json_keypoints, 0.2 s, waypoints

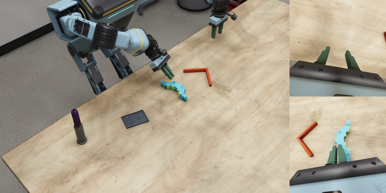R 512 21 70, 64 18 -74, 25 -97 -2, 6. L 473 435 102, 0 0 -100, 4 -100 0, 50. Base. Camera 1423 -960 1251, -54 47 -70, 68 73 -4
{"right": {"points": [434.7, -0.9, 159.8, 508.6, 33.5, 70.8, 515.1, 8.3, 70.2]}, "left": {"points": [472.6, 434.6, 222.1, 473.9, 399.5, 102.1, 471.3, 469.8, 102.1]}, "base": [0.0, 0.0, 0.000]}

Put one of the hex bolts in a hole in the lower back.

{"right": {"points": [443.2, -2.2, 162.7, 513.5, 28.3, 69.8, 518.5, 8.9, 69.4]}, "left": {"points": [472.4, 434.9, 222.1, 473.9, 399.6, 102.1, 471.3, 469.8, 102.1]}, "base": [0.0, -0.3, 0.000]}
